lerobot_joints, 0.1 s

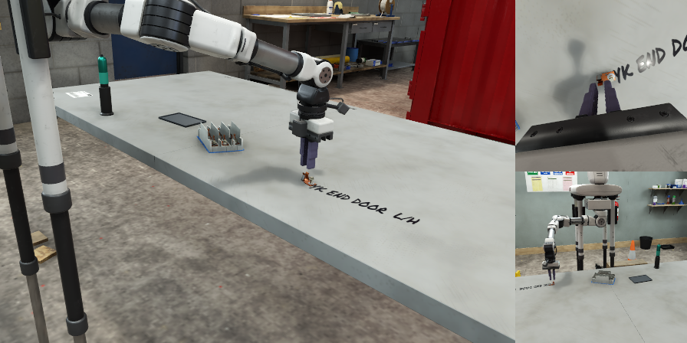R joints 88 94 -109 82 -82 70 2, 631 -433 813, 3 1 -100, -17 -99 -2, 14. Torso joints 650. Base. Camera -193 -1081 1210, 65 65 -38, 72 -70 4
{"j1.pos": 87.8, "j2.pos": 93.9, "j3.pos": -108.8, "j4.pos": 82.3, "j5.pos": -82.3, "j6.pos": 70.2, "j7.pos": 2.4, "grip.pos": 12, "t1.pos": 650.1, "forward.pos": 0.0, "left.pos": 0.0, "turn_left.pos": 0.0}

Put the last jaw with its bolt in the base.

{"j1.pos": 86.7, "j2.pos": 93.4, "j3.pos": -109.0, "j4.pos": 80.6, "j5.pos": -81.4, "j6.pos": 71.3, "j7.pos": 2.9, "grip.pos": 12, "t1.pos": 650.1, "forward.pos": 0.0, "left.pos": -0.1, "turn_left.pos": 0.0}
